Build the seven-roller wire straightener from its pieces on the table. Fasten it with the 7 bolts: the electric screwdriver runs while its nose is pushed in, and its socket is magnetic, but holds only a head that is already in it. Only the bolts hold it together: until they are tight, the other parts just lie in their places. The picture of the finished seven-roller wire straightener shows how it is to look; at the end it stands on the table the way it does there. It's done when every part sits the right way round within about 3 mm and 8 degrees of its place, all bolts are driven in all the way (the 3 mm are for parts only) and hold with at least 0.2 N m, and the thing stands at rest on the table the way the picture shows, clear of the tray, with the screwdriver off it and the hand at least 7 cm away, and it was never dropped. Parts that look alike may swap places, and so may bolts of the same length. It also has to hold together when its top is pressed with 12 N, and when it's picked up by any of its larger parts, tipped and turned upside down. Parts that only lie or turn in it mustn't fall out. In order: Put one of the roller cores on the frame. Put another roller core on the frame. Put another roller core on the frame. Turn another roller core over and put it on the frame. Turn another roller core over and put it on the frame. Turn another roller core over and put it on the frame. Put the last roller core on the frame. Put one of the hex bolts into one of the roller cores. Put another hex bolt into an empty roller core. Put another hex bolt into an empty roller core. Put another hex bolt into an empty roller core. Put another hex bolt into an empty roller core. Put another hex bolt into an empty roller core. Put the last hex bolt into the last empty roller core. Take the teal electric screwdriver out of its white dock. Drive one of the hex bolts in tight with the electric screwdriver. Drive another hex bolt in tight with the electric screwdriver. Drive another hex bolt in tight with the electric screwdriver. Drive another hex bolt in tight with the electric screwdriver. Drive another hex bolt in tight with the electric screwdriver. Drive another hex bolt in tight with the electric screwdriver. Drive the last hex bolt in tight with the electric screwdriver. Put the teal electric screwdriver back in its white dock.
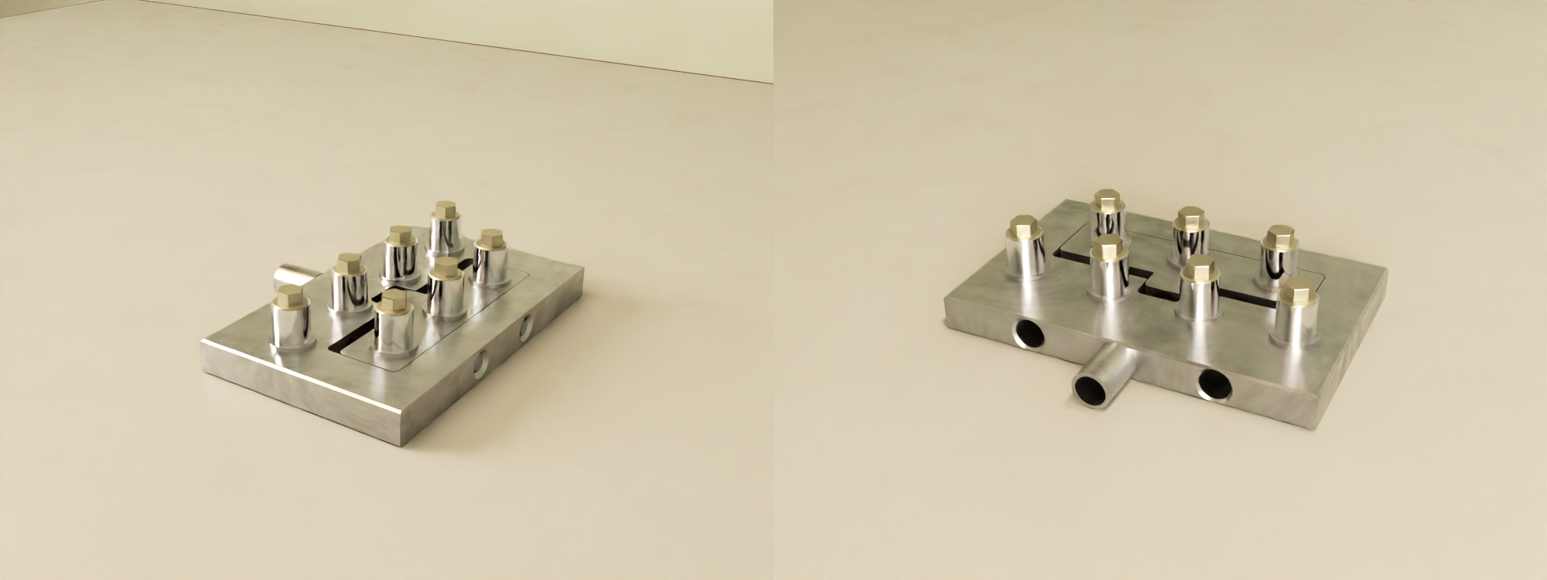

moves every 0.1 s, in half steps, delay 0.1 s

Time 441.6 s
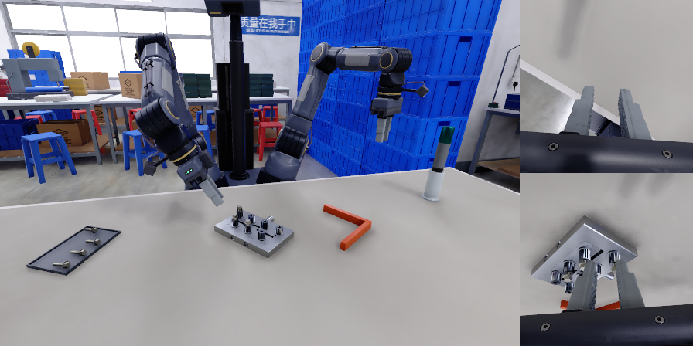C522 R473576395546588506488500599020e425490457 L596555455500600500427500432025e562491526

R387512461497522559500e536496500
R383510459499524563500
R381508462501524564500
R379508464503524564500
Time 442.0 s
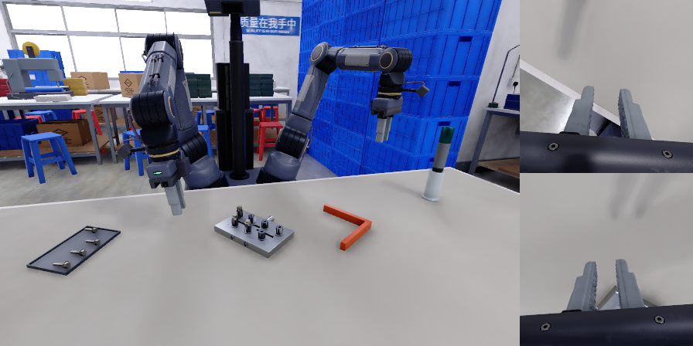C522 R450578386507600500505500600020e431490457 L596555455500600500427500432025e562491525

R377506466507524562500
R377506468509524563500
R380508472511524563500
R397510478512522553500
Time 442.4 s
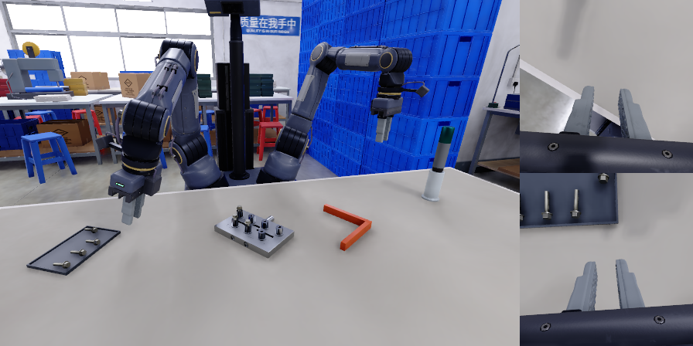C522 R425580379464593508522500598020e444494448 L596555455500600500427500432025e562491526

R411514482513518545500
R438512487510512531500
R463510492506508519500
R481506496503504510500
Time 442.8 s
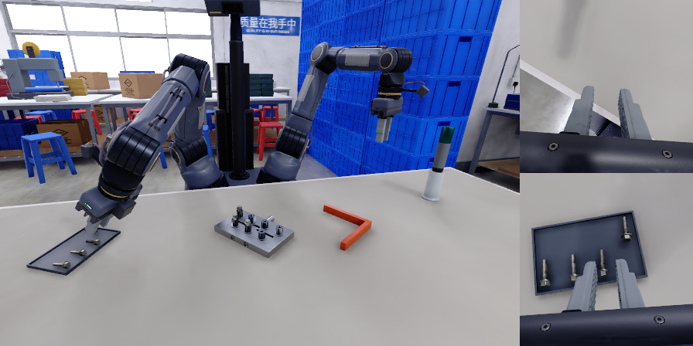C522 R409582375441578521534500594020e453505435 L596555455500600500427500432025e562491526

hold
hold
hold
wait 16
R498504502500500500503
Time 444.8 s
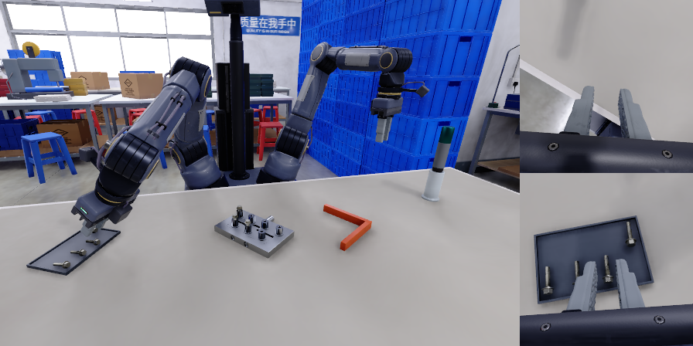C522 R408583375439576522534500594020e454508433 L596555455500600500427500432025e562491526

R498514502498498500500
R500524500498496500500
R500528500
R498528500500498500503
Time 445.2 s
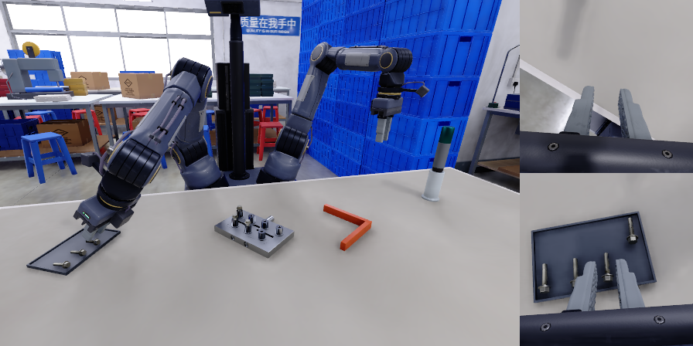C522 R408587375439576520533501594022e455508432 L596555455500600500427499432025e562491526

R498520500500500500495
R498512500
hold
R500500500500500500505
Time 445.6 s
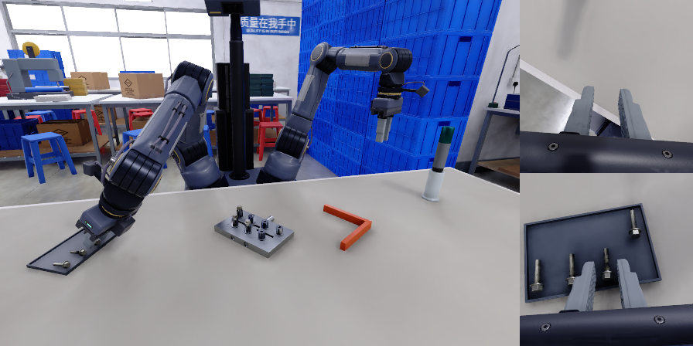C522 R408591375439576521533501594023e456510431 L596555455500600500427500432025e562491526

R500498502500500500490
R500498502500500500482
hold
hold
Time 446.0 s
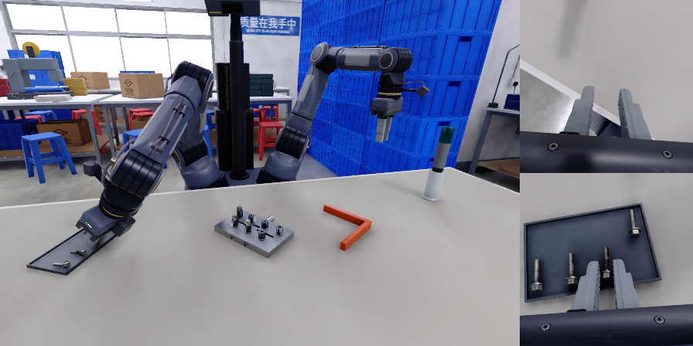C522 R408590375439576521533501594014e456510431 L596555455500600500427499432025e562491526

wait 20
R498496500
R498484502
R502472502500498498500
R510464501500496496500
R520464500497494492500
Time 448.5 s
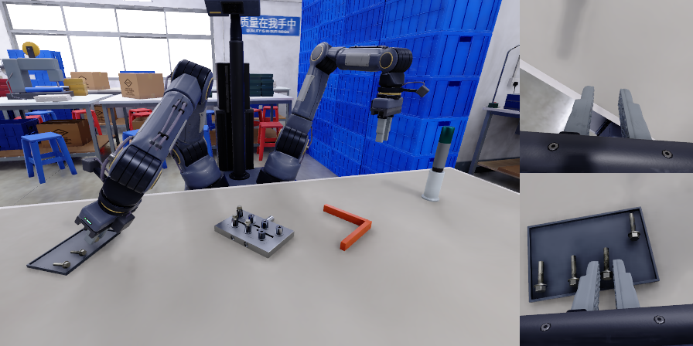C522 R408588375439577520532501595014e455509432 L596555455500600500427500432025e562491526

R538470500494490487500
R558478499493486479500
R578486497495480470500
R596488495494474464500
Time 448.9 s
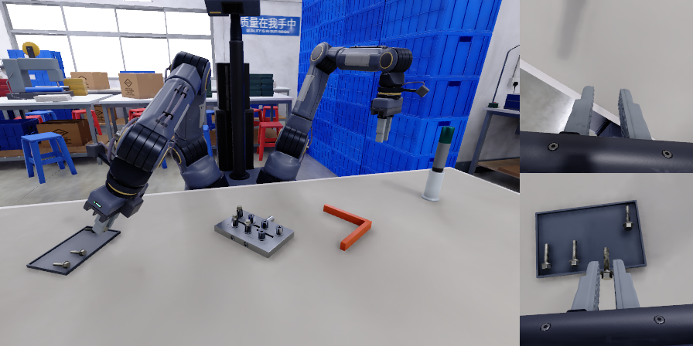C522 R416582374445582514526501597014e453503438 L596555455500600500427500432025e562491526

R608490497493470460500
R611490499495470458500
R615488499499470458500
R617488499501470458500
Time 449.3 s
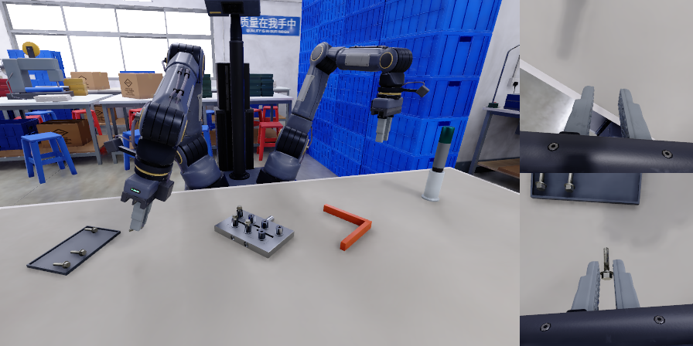C522 R437579374467595501506501600014e449497445 L596555455500600500427499432025e562491526

R619490500503470455500
R615488503505470455500
R615486505507470457500
R615484505509470457500
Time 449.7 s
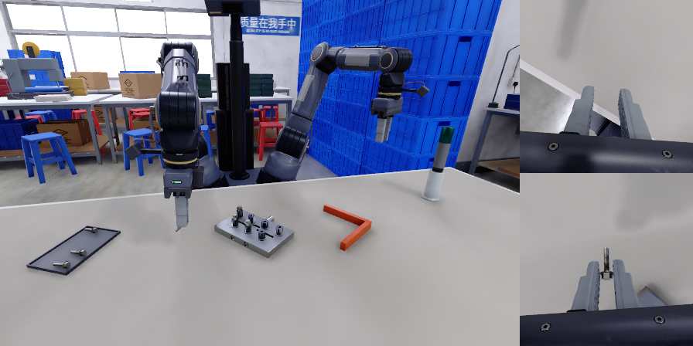C522 R461577373497600499484500599014e444496446 L596555455500600500427499432025e562491526

R613484505513470458500
R607488504514472462500
R593496503512476468500
R571502504511480475500
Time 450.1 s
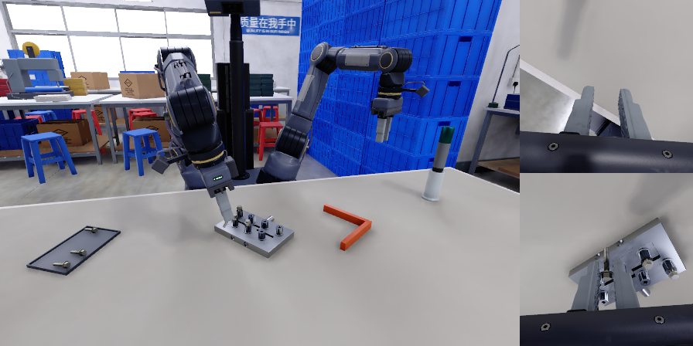C522 R485574374525596510464500593014e444500439 L596555455500600500427499432025e562491526

R547504503508486481500
R526504501505492487500
hold
hold
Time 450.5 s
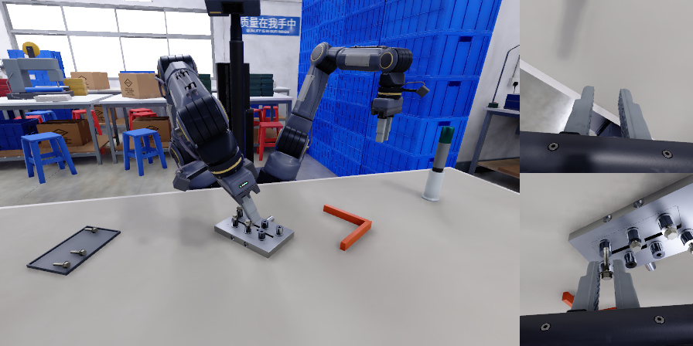C522 R496575374536591519454500589014e446505433 L596555455500600500427499432025e562491526

hold
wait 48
R500500502
R504500504
R509502505
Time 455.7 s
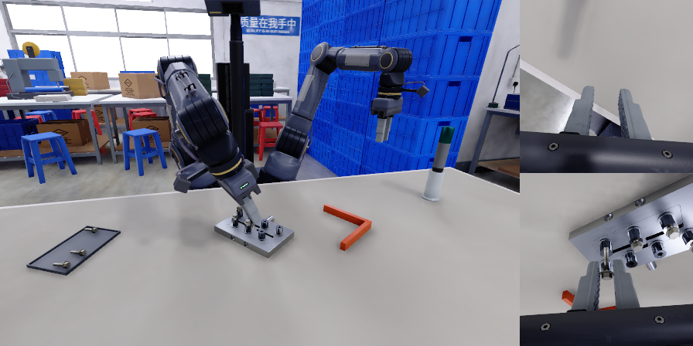C522 R496575374537591519454500589014e446505433 L596555455500600500427499432025e562491526

R509502507
R509500507
R509500507
R509500505
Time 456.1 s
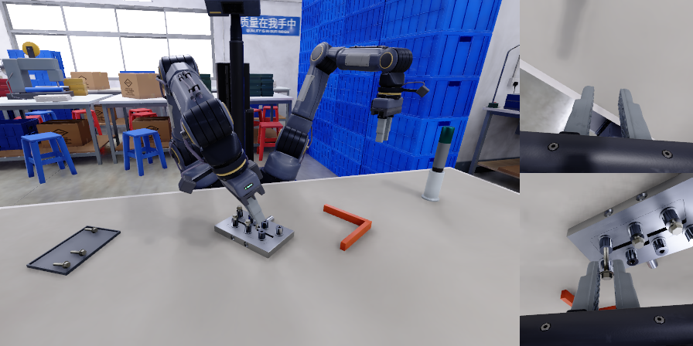C522 R498576375537591519453500589014e447505434 L596555455500600500427499432025e562491526

R509504505
R507504505
R505506505
R502508504
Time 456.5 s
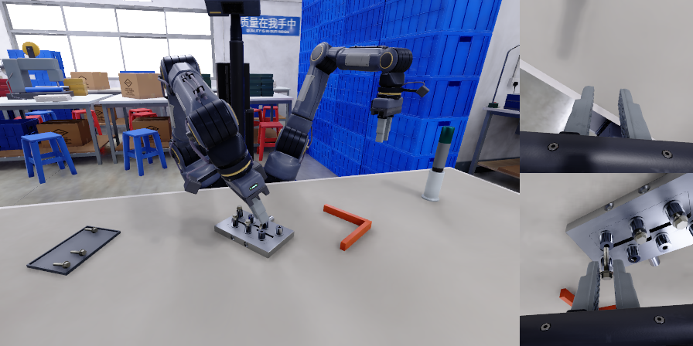C522 R501577376537591519454500589014e448505434 L596555455500600500427499432025e562491526

R500510504
R500510502
hold
R500502502
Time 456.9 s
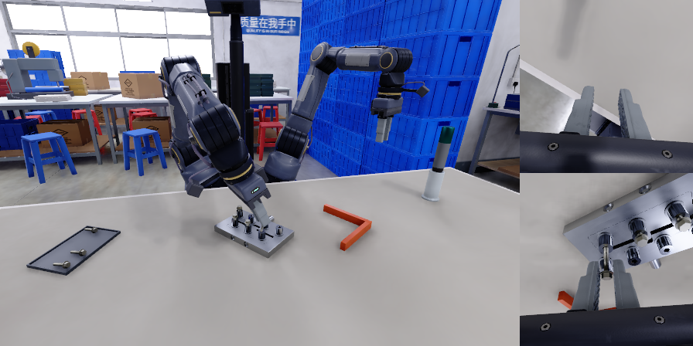C522 R501579377537591519454500589014e448505433 L596555455500600500427499432025e562491526

R500500502502500496500
R500498502505500489500
R496498500508500485500
R494500499512500481500
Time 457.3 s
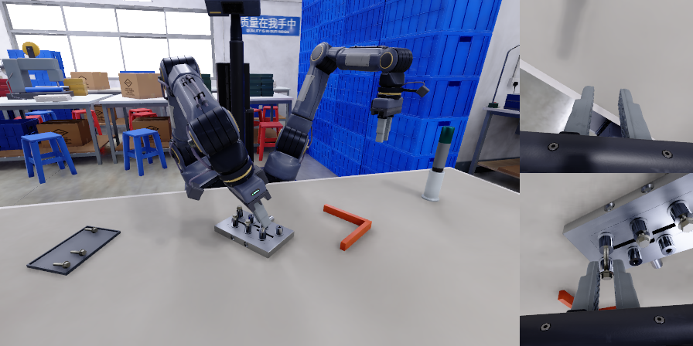C522 R502579377540590520454500589014e447506433 L596555455500600500427499432025e562491526

R494500497512500479500
R494502497510500481500
R494502499508500481500
R494502499508500481500
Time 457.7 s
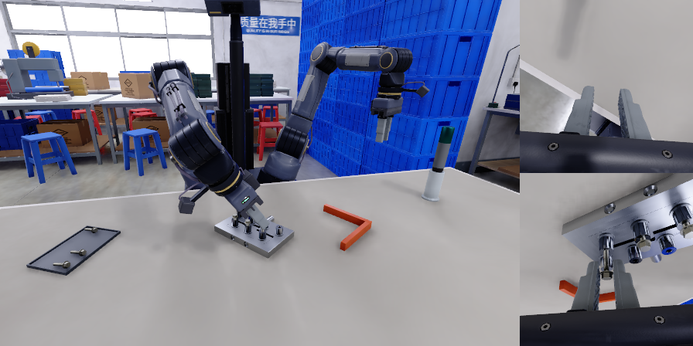C522 R501579376551581527453500589014e443508429 L596555455500600500427499432025e562491526

R496504498507500487500
R498508500
R498510504
R496510504
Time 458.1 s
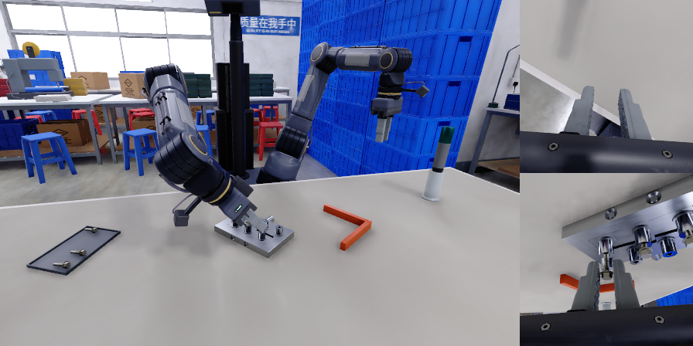C522 R500581375558575531453500588014e440511426 L596555455500600500427499432025e562491526

R496510502
R498510500
R498508500
hold
